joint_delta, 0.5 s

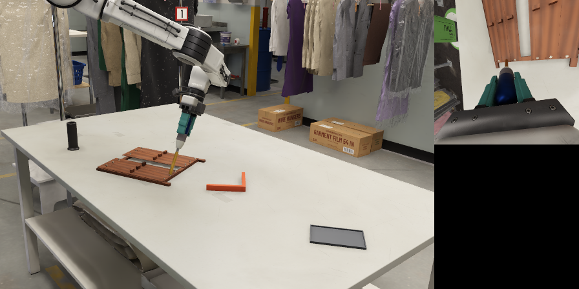R joints 34 66 -106 67 -95 90 -77, 746 43 159, -43 -9 -90, 81 41 -43, 34. Torso joints 604. Base. Camera -189 -1248 644, 61 72 -32, 77 -64 3

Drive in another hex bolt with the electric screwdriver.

R596535487700426428605466 B500500500
